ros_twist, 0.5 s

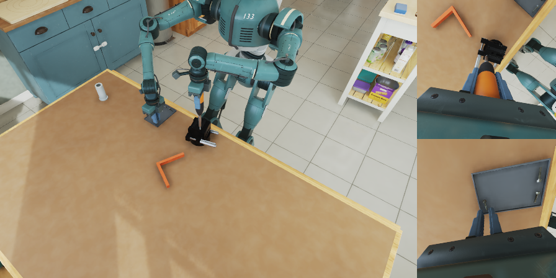R 540 -160 37, 0 0 -100, -100 -8 0, 13. L 503 93 269, 0 0 -100, -94 -35 0, 35. Base. Camera 1122 616 1019, -50 -39 -77, -61 79 0

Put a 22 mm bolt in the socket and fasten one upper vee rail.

right_twist: {linear: {x: 0.000, y: 0.000, z: 0.000}, angular: {x: 0.00, y: 0.00, z: 0.00}}
right_gripper: {position: 0.013}
left_twist: {linear: {x: 0.000, y: -0.001, z: -0.022}, angular: {x: 0.00, y: 0.00, z: 0.00}}
left_gripper: {position: 0.026}
cmd_vel: {linear: {x: 0.000, y: 0.000}, angular: {z: 0.000}}
